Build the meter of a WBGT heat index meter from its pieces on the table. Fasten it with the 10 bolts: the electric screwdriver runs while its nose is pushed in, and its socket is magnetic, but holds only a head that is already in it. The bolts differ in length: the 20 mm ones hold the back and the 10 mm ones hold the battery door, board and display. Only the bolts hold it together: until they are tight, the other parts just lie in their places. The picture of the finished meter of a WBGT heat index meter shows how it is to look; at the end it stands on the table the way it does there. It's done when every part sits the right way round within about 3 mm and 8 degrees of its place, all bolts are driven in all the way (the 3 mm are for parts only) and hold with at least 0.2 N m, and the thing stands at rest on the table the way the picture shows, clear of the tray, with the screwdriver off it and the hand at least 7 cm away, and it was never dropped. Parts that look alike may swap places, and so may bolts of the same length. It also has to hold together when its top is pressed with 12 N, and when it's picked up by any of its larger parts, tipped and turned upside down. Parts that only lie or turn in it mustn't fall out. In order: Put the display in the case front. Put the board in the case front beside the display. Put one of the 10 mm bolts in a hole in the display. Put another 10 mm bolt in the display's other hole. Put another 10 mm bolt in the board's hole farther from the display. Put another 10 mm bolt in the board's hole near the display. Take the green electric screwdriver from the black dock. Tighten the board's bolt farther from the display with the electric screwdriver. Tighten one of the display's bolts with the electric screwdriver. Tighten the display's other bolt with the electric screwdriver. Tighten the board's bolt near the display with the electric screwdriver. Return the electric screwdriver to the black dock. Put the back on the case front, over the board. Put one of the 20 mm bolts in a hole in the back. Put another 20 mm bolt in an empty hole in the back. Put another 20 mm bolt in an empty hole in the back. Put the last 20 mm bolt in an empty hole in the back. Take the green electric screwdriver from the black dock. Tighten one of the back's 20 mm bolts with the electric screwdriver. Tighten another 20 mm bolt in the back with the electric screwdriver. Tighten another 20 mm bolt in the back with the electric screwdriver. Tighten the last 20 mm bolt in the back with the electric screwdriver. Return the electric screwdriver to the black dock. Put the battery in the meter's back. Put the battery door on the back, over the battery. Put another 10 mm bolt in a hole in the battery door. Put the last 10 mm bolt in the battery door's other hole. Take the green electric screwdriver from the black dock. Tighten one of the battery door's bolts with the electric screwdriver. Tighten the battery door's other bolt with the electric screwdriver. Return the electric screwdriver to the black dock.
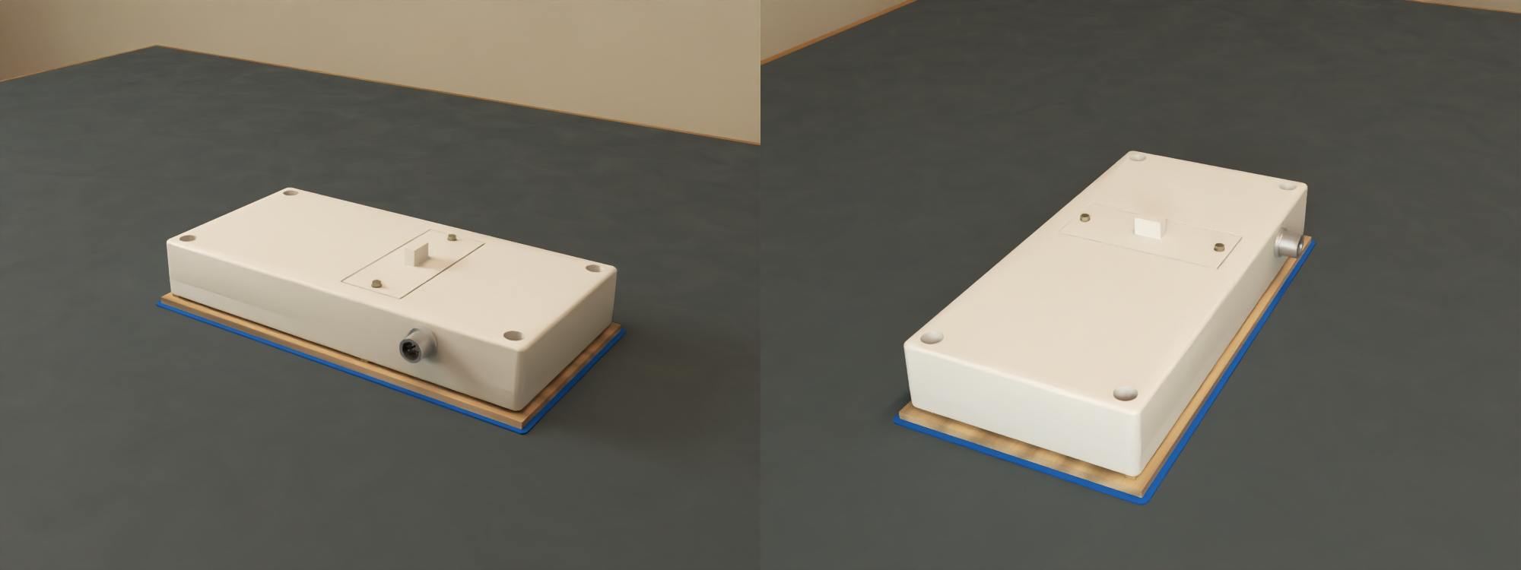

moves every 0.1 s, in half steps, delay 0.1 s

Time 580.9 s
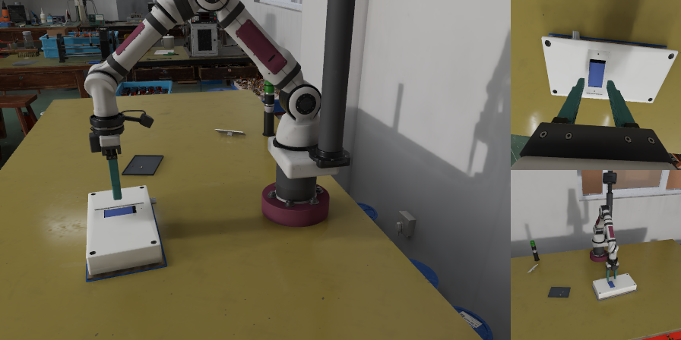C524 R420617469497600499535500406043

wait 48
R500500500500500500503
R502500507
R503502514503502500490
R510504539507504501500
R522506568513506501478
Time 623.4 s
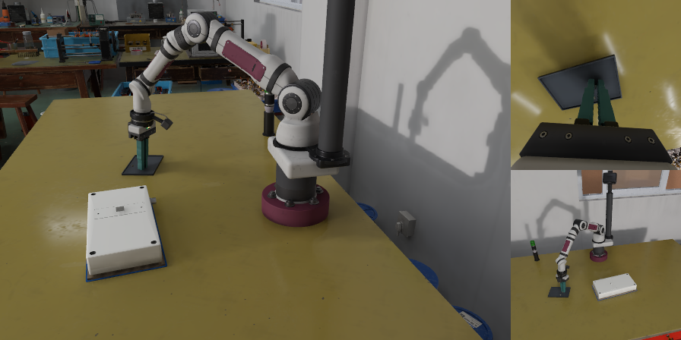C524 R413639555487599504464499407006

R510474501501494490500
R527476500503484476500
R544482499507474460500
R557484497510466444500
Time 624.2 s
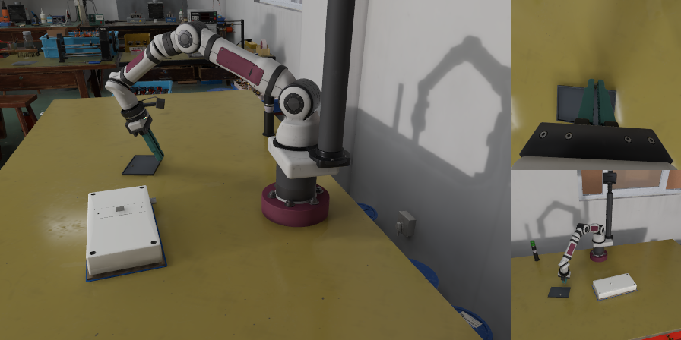C524 R431630555537591518504517402006

R568504502511458432500
R565512503512458430500
R562516503514458431500
R557516503511460437500
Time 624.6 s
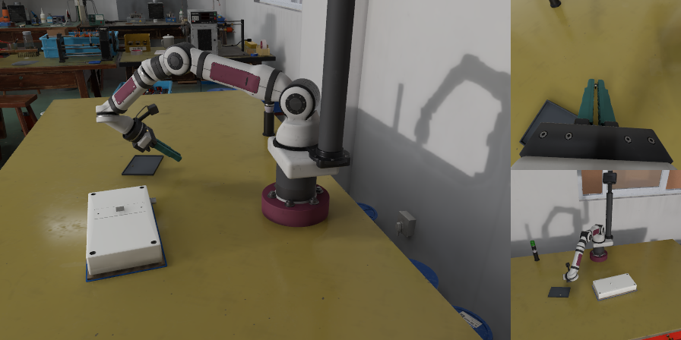C524 R444630557566564540540514410006

R548516503510466444500
R534512501507476460500
R517508499503486479500
R507504498501494490500
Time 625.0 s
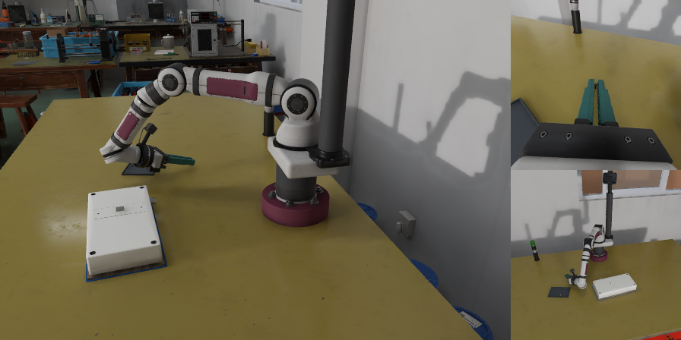C524 R452632558573536558562502421006

R503502500
hold
hold
hold
hold
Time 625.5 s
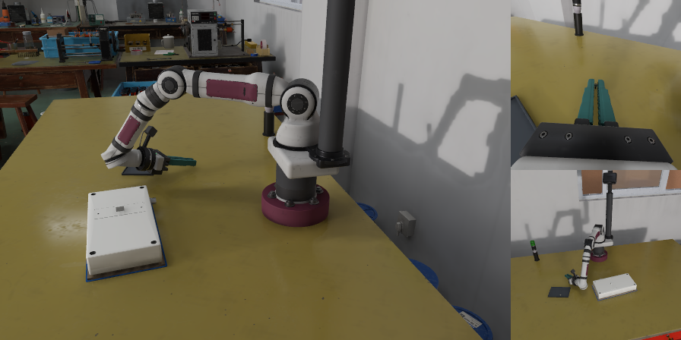C524 R453632558573534559563501422006

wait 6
R500502500
R500504500
R500508500
R499512499
R499510499
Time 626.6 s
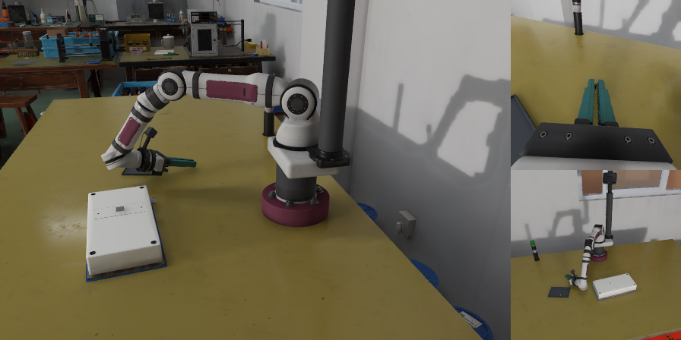C524 R453634558573534559563501422006

R500508500
hold
hold
R500502500499500501500
hold
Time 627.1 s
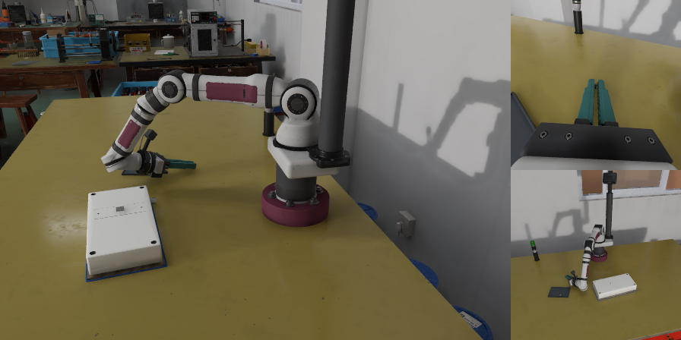C524 R453635557573534559563501422006

hold
hold
R500502500500500500516
hold
hold
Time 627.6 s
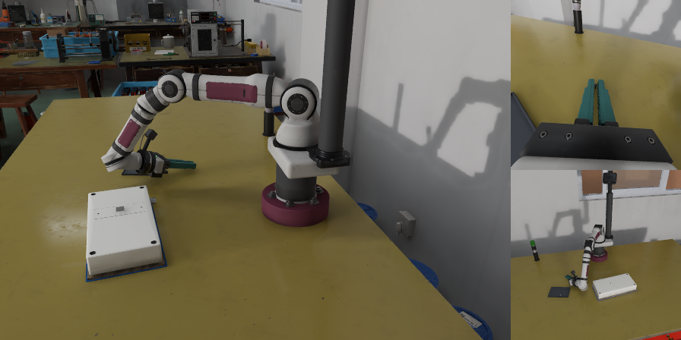C524 R453635557573534559563501422009

hold
R500500500499500501500
R500500500496500504500
R499500499488500513500
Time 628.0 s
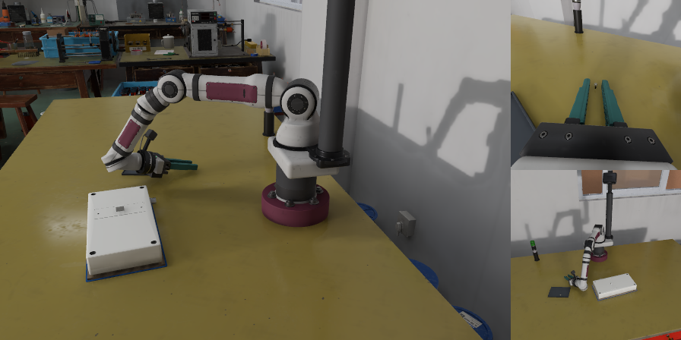C524 R453635557573535559563501422022

R497498497480500525500
R494498497471500535500
R494498497465500541500
R496498496462500544500
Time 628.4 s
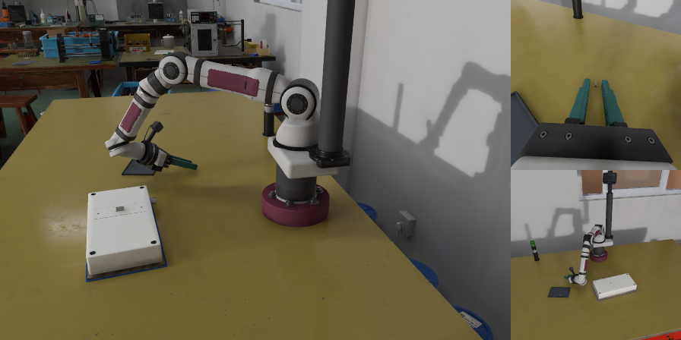C524 R452636557566553553563500422022

R497496497464500546500
R499496499464500546500
R499498501461500546500
R499500501461498546500
